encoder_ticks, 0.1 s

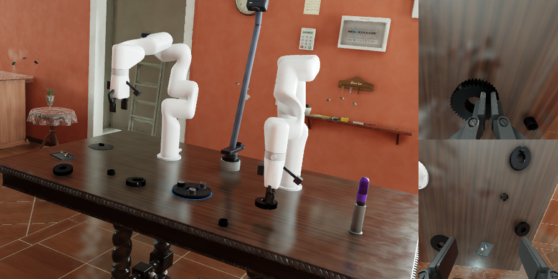R joints 19 -29 -25 131 -12 76 -99, 400 -400 291, 0 1 -100, 99 15 1, 89. L joints 48 8 -56 137 10 39 -94, 482 390 89, 0 0 -100, 98 21 0, 8. Camera 1949 877 649, -86 -45 -23, -48 88 9
2266,1720,1762,3538,1910,2910,925,89,2598,2141,1410,3606,2164,2487,981,8

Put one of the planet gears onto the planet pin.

2266,1719,1763,3538,1910,2910,925,89,2649,2051,1391,3611,2051,2531,1173,0
